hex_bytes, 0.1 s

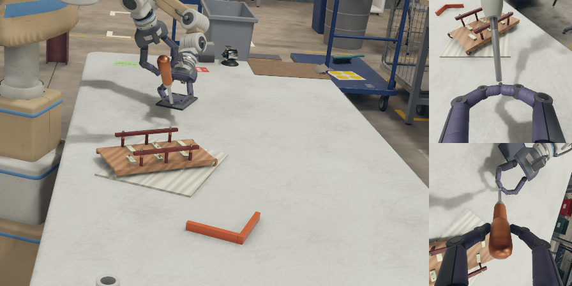R -91 523 1905, 35 87 35, 81 -47 35, 29, tips 0 -23 145, 0 22 145. L -66 669 2024, -20 65 -74, -97 0 26, 0, tips 0 7 129, 0 -6 130. Base. Camera 739, 3 36 93, 100 -9 0

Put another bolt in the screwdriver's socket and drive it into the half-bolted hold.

800800800800800800E398008008008008008007EF809808800800800FFF800800800800800800800800800
